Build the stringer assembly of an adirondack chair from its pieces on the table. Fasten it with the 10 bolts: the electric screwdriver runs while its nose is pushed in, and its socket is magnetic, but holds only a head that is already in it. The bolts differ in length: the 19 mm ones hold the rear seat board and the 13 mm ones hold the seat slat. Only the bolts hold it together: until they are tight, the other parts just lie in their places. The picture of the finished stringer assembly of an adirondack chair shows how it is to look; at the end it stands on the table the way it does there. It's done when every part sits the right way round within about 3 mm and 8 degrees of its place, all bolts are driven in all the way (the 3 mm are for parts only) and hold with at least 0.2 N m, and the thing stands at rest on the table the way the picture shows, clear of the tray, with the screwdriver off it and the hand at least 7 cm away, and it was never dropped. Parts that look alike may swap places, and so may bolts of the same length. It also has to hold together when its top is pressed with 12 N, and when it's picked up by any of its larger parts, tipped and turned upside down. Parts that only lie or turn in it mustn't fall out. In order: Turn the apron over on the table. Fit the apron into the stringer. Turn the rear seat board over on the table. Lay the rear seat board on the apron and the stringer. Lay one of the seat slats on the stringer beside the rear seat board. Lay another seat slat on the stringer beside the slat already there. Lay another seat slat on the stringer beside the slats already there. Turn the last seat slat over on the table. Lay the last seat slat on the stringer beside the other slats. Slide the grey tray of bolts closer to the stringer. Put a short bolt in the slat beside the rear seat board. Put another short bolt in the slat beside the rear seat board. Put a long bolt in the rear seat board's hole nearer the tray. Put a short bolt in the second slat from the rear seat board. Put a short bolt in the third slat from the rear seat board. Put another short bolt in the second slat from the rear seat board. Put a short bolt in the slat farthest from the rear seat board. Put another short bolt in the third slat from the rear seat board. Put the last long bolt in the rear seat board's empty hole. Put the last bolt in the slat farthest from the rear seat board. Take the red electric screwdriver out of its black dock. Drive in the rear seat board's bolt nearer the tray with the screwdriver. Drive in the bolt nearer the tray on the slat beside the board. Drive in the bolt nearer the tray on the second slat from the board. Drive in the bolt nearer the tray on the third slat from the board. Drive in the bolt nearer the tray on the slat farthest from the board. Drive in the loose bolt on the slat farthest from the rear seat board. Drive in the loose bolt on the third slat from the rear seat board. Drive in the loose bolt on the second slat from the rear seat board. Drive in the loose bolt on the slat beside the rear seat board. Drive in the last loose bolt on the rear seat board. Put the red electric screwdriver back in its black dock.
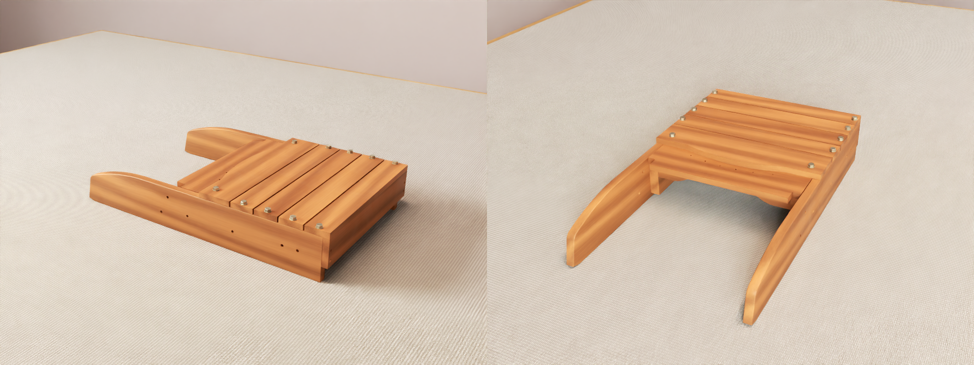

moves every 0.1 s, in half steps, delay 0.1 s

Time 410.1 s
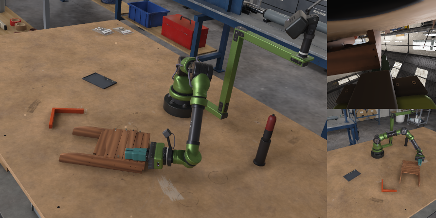C530 R488710530401509507493500400006e548647579

R498494500
R498488500
R498486502
hold
R500502500
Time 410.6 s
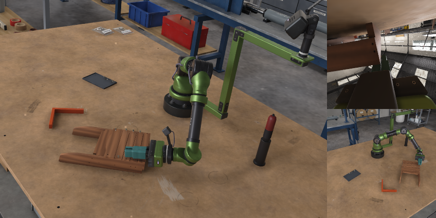C530 R487708530401510507493500400006e548645579

R498506498
hold
R500502500
hold
hold
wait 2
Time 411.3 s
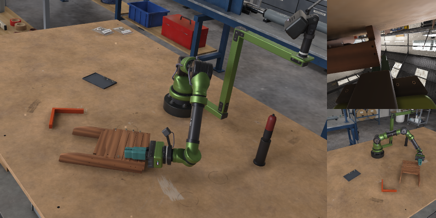C530 R487708530401510507493500400006e548646579

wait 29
R500502500
R500506500
R500506500
R500506500
hold
hold
